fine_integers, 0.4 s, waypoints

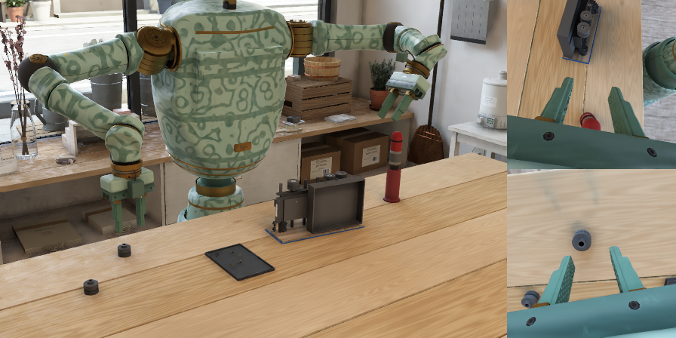R 369 -446 77, 0 0 -100, -13 99 0, 46. L 455 269 256, -1 -64 -77, -99 11 -8, 46. Base. Camera 1655 -979 680, -78 53 -32, 56 83 1
36870,-44649,7654,2089,-31327,15,4577,45472,26902,25586,17034,-19581,6958,4584,0,0,0

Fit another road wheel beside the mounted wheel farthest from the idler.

36455,-46402,6174,2005,-31341,49,4577,45500,26937,25560,17036,-19583,6958,4584,1,-4,-1
